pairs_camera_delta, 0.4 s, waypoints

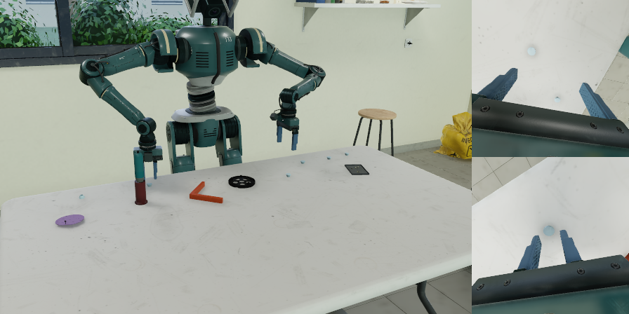R -347 78 1789, -1 94 34, 98 -6 20, 34. L 220 -59 1932, -2 94 34, -43 -31 85, 110. Base. Camera 1491, 1 -94 -34

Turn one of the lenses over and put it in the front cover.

R: position x=-3 y=+22 z=+10 rotation rx=-0.1 ry=+0.0 rz=+0.0 | L: position x=+0 y=+0 z=+0 | base forward=+0 left=+0 turn_left=+0.0
